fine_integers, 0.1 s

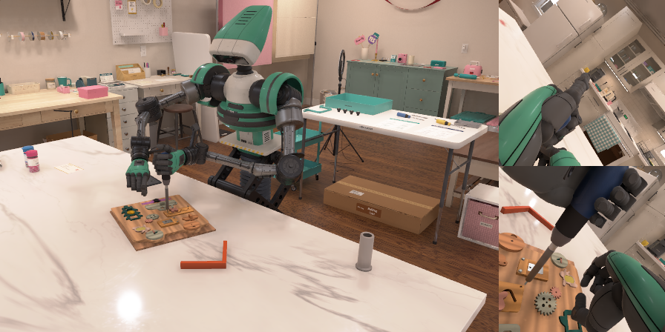R 615 59 94, 22 27 -94, 59 73 35, 3, tips 17 34 106, 18 60 108, 7 44 74, -9 40 66, -21 39 60. L 609 77 243, 82 -56 8, -56 -83 -3, 0, tips 65 -95 79, 22 -37 73, 5 -36 73, -12 -29 66, -28 -39 71. Base. Camera 1405 1267 713, -70 -63 -34, -68 74 2
61542,5850,9372,9942,28138,5070,312,1739,3361,10615,1837,5983,10817,656,4364,7411,-950,3968,6563,-2113,3879,5977,60916,7748,24344,17999,-5848,19567,0,6541,-9517,7946,2164,-3669,7339,461,-3612,7342,-1156,-2925,6560,-2794,-3855,7093,0,0,0

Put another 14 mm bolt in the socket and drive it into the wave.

61506,5826,9388,9984,28118,5121,282,1743,3347,10618,1837,5976,10810,655,4328,7395,-952,3939,6500,-2093,3866,5963,60947,7749,23907,18116,-5838,19527,0,6439,-9519,7970,2168,-3810,6787,475,-3835,6673,-1181,-3237,5999,-2813,-3953,6874,2,-4,1
